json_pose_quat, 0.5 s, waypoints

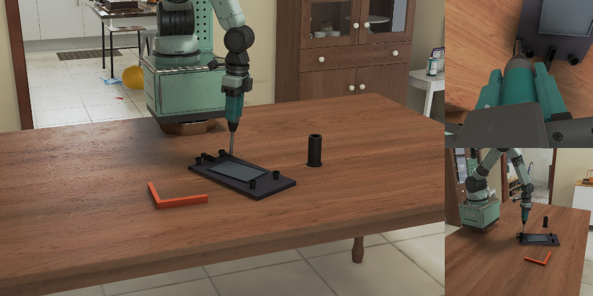R 354 47 147, -4 -6 -100, 71 -70 2, 37. Camera 1975 -529 685, -89 30 -35, 32 95 -1
{"arm": {"position": [0.354, 0.047, 0.147], "rotation": [0.022, 0.922, 0.385, -0.030], "gripper": 0.037}}

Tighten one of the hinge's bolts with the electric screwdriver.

{"arm": {"position": [0.351, 0.043, 0.149], "rotation": [0.014, 0.923, 0.385, -0.017], "gripper": 0.000}}
